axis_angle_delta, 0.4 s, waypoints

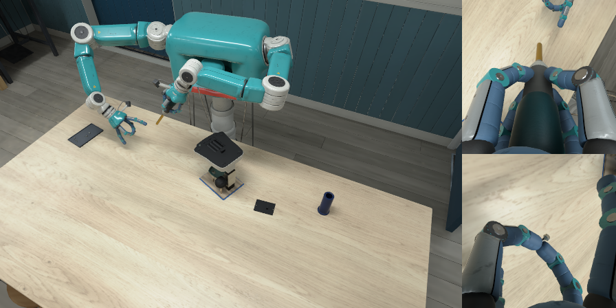R 362 -310 102, 0 68 -73, 93 27 25, 0, tips 0 -6 110, 75 0 122, 0 5 111, -76 0 122. L 376 -92 319, 0 -56 -83, -34 -78 52, 22, tips 0 17 123, 16 0 123, 0 -19 122, -18 0 122. Base. Camera 1212 430 1079, -64 -21 -74, -29 96 -1

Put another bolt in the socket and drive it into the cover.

right position: 1.3 8.2 1.3; rotation: 0.78 0.47 -0.42 14.2; thumb: 0.0 0.9 -0.7; index: 0.0 0.0 0.0; middle: 0.0 -1.3 -1.0; ring: -0.1 0.0 0.0
left position: 0.0 0.0 0.1; rotation: -0.07 1.00 -0.03 0.1; gripper: 0.8; thumb: 0.1 -2.1 -1.3; index: -3.2 -0.7 -2.2; middle: 0.1 3.3 -2.3; ring: 2.9 -0.7 -1.9
base: 0.0 0.0 0.0
